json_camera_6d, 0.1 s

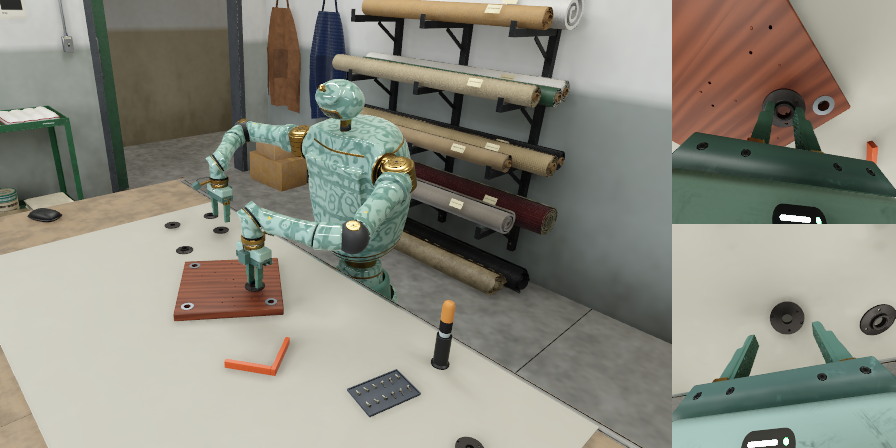R -438 -33 1930, -4 91 41, -66 -33 67, 76. L -242 171 1511, -3 91 42, 73 31 -61, 27. Base. Camera 863, 4 -91 -42
{"right": {"position": [-0.438, -0.033, 1.930], "rotation": [-0.751, 0.245, -0.613, -0.659, -0.333, 0.674], "gripper": 0.076}, "left": {"position": [-0.242, 0.171, 1.511], "rotation": [0.684, -0.283, 0.672, 0.728, 0.307, -0.613], "gripper": 0.027}, "base": [0.000, 0.000, 0.000]}

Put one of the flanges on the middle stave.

{"right": {"position": [-0.438, -0.033, 1.930], "rotation": [-0.751, 0.244, -0.613, -0.659, -0.334, 0.674], "gripper": 0.076}, "left": {"position": [-0.242, 0.173, 1.511], "rotation": [0.685, -0.283, 0.671, 0.728, 0.307, -0.613], "gripper": 0.000}, "base": [0.000, 0.000, 0.000]}
